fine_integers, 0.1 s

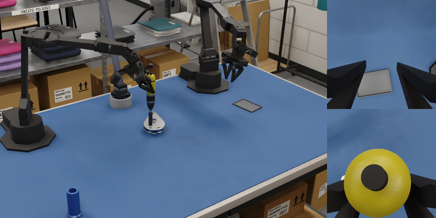R 310 -40 202, 26 46 -85, 87 -49 0, 33. L 306 382 148, 0 -18 -98, -99 11 -2, 40. Camera 1790 -1032 1016, -73 52 -45, 58 82 1
30993,-3957,20246,-23965,-14048,-6872,3319,30579,38234,14842,20049,-22515,2088,4012

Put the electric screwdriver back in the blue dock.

31195,-4233,22237,-24171,-13778,-6983,2860,30579,38234,14846,20052,-22502,2065,4007
